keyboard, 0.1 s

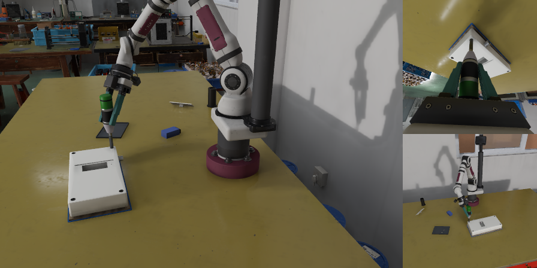R -293 394 987, -28 87 -42, 83 0 -55, 36. Camera 1303, 0 41 91, 100 0 0

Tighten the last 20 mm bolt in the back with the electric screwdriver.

> x36
